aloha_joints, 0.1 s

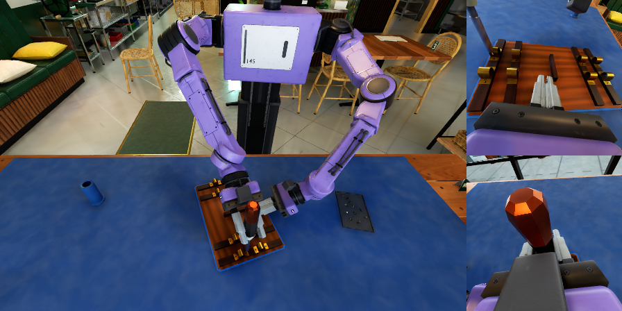R joints 101 6 36 68 -1 21 -51, 734 -24 146, 78 37 -50, 42 -91 0, 35. L joints 74 23 61 64 21 -32 69, 589 -5 30, 22 -85 -47, -97 -26 0, 4. Torso joints 771. Base. Camera 989 -58 634, -74 -5 -68, -9 100 2
[1.283, 0.401, 1.068, 1.109, 0.369, -0.558, 1.207, 0.05, 1.759, 0.106, 0.627, 1.195, -0.023, 0.362, -0.890, 0.37, 0.771, 0.000, 0.000, 0.000]

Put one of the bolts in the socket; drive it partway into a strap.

[1.283, 0.403, 1.069, 1.112, 0.368, -0.556, 1.205, 0.08, 1.737, 0.125, 0.654, 1.202, -0.072, 0.387, -0.887, 0.28, 0.772, 0.000, 0.000, 0.000]
